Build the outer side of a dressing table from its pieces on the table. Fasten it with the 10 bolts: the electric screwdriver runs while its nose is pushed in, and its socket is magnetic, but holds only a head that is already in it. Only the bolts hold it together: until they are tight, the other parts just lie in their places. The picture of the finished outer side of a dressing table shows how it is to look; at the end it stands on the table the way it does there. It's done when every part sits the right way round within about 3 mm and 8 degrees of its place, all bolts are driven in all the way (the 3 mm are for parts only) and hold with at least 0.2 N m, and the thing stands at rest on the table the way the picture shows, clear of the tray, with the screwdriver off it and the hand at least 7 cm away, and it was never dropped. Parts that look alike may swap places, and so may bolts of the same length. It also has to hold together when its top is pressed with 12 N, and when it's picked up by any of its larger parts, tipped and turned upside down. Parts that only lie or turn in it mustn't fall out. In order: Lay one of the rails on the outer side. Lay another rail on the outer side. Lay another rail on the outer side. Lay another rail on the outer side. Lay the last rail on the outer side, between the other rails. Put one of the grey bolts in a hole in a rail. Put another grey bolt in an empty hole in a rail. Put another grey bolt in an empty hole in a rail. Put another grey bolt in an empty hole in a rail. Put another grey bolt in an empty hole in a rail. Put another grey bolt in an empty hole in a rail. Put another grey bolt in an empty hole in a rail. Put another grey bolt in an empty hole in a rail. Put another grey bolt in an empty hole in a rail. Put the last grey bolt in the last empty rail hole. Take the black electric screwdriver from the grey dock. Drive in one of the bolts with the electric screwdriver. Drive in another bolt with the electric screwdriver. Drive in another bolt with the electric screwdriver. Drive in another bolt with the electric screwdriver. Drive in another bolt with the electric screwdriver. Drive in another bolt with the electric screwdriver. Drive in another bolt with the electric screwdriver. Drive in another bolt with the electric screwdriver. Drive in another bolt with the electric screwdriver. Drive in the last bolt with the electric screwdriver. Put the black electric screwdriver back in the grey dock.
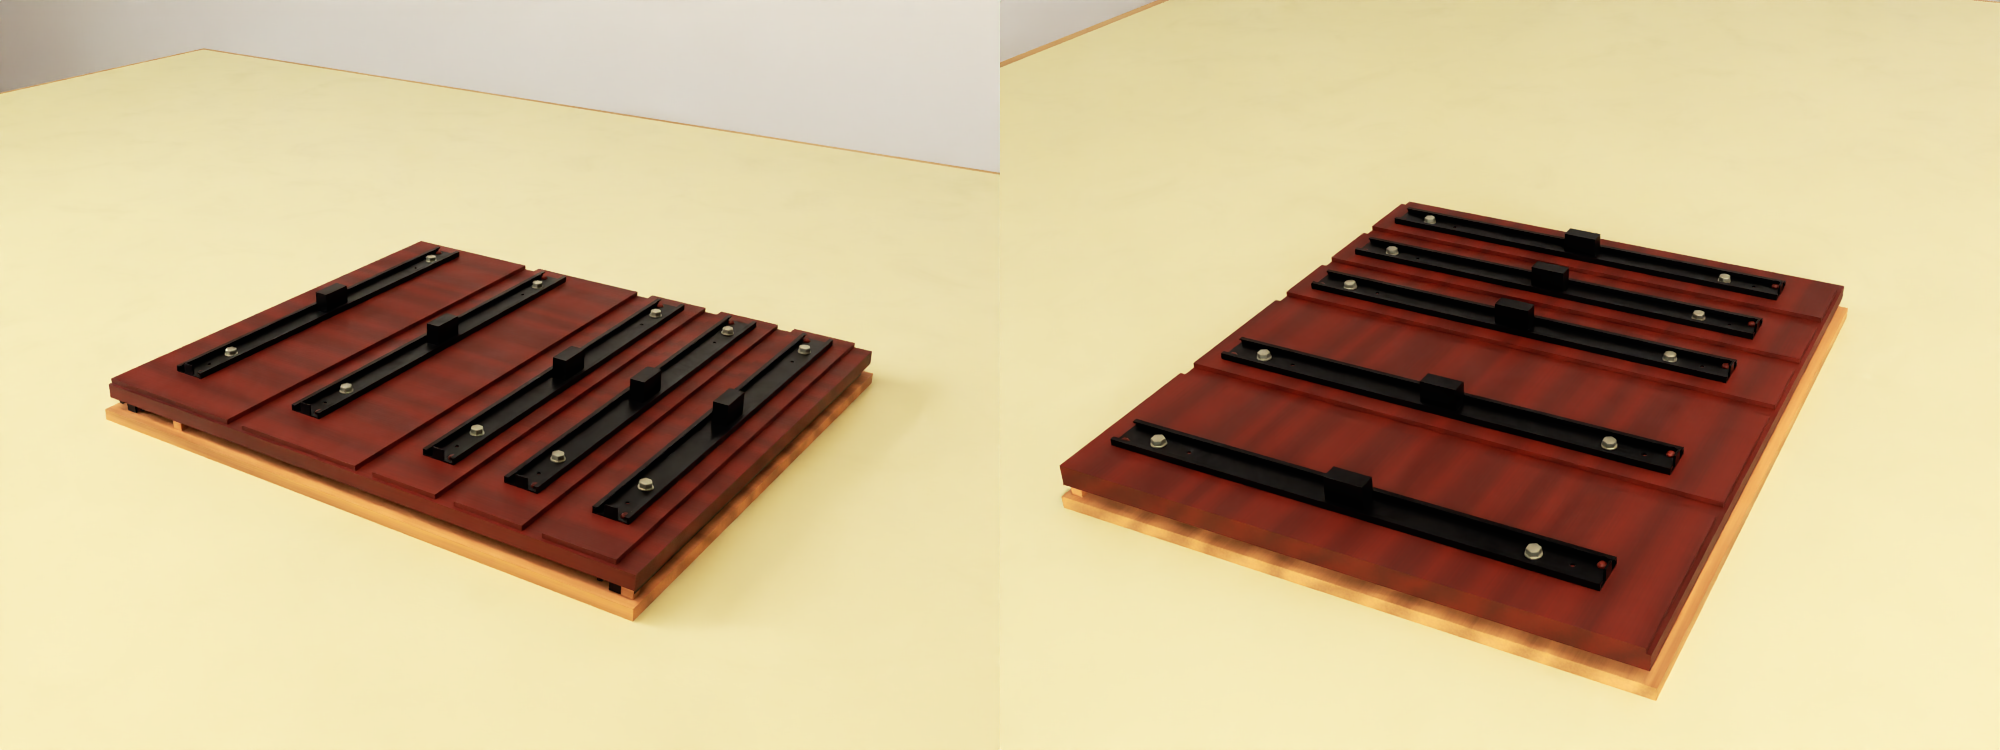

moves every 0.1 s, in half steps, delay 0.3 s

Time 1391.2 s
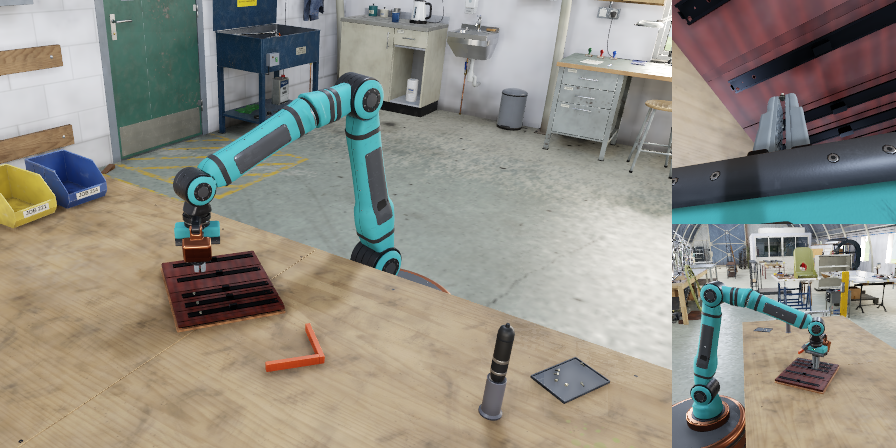C525 R420701596501600499598499519006

R498512500
R500508500
R500504500500498500500
R502500500
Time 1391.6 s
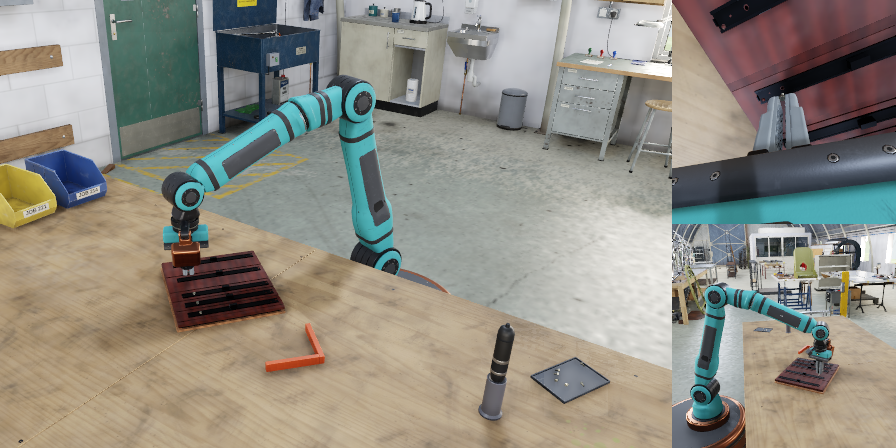C525 R414704597500600500598500521006

hold
hold
hold
hold
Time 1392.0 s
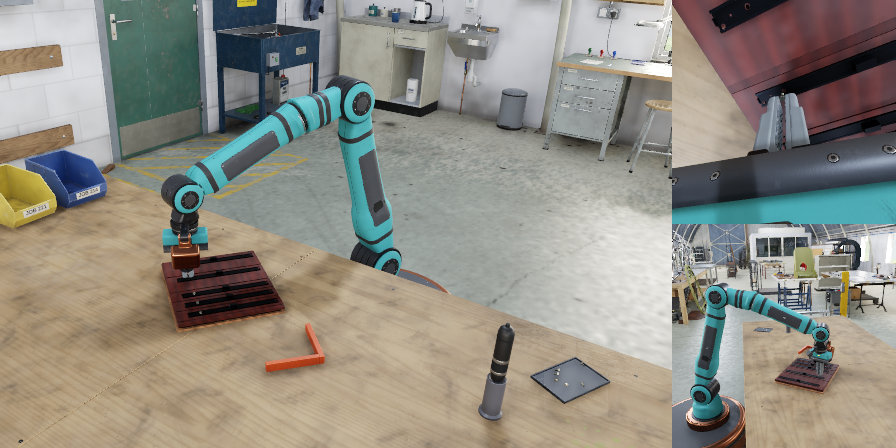C525 R413706597500600501597500522006

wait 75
R504498501502500498500
R504502501503500497500
R504504501503500495500
R504506501
R503504503
R503502503
